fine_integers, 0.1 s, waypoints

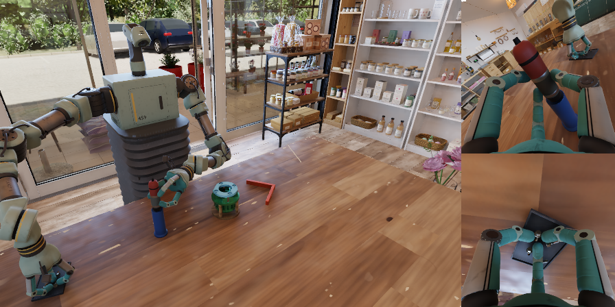R 523 -502 763, -1 7 -100, -41 -91 -6, 13, tips 0 -15 133, 12 7 132, -13 7 132. L 513 -160 915, 50 -87 -1, -87 -50 0, 32, tips 0 30 146, 19 -11 145, -18 -10 144. Base. Camera 1256 -400 1460, -72 52 -46, 59 81 -1
52261,-50230,76300,-30110,6405,356,1344,0,-1499,13305,1244,750,13234,-1294,687,13229,51311,-15956,91513,15973,-9246,15774,3238,0,3026,14619,1884,-1089,14472,-1771,-1041,14430,0,0,0

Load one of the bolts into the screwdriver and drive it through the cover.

52239,-50212,76275,-30106,6409,361,271,0,-899,13205,843,451,13234,-894,487,13229,51298,-15914,91484,15973,-9245,15771,1749,0,-159,12955,978,907,13574,-464,1068,13316,3,46,1
